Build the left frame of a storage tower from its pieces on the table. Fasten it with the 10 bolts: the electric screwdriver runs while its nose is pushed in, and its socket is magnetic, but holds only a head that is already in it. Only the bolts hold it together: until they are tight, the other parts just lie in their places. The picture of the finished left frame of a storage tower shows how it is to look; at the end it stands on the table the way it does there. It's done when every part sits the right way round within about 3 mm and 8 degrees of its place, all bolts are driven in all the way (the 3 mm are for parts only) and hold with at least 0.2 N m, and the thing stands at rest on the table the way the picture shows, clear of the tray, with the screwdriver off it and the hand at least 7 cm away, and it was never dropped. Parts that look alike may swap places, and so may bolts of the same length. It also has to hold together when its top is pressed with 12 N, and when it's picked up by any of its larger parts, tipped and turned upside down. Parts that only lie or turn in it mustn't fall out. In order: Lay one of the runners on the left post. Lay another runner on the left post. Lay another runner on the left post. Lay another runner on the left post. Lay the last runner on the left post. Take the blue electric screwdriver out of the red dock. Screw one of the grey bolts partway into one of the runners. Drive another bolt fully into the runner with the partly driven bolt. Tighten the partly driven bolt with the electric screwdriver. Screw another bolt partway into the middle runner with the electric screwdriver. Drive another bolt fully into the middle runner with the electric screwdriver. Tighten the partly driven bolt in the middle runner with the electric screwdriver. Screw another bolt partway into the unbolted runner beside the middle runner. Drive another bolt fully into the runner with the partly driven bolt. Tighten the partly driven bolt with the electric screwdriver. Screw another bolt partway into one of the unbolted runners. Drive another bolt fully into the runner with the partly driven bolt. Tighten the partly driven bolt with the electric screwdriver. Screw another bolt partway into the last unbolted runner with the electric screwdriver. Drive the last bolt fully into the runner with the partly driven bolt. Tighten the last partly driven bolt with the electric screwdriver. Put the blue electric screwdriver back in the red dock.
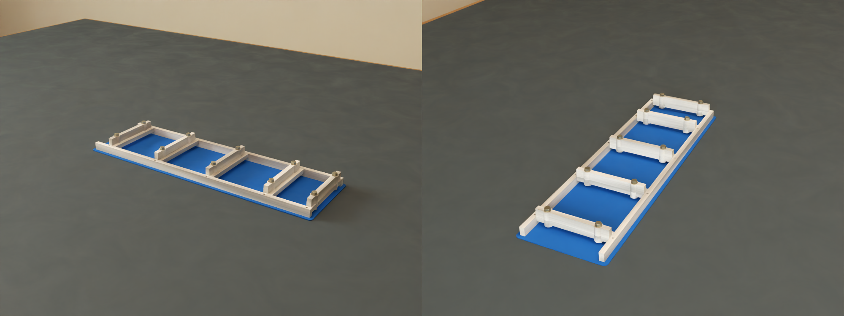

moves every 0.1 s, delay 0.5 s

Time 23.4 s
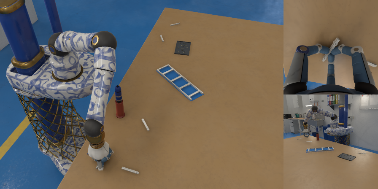C544 R453758412501600500590499456004t500488631i507505631m493505631e464644474

Rm502495497
Ri497495498
hold
hold
Ri498496497
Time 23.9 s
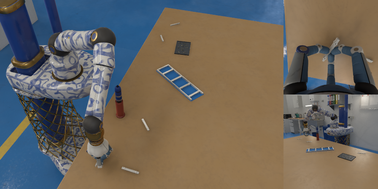C544 R452754412501600500590499456004t500488632i507505631m493505631e463641475

hold
hold
hold
Rm502495498
hold
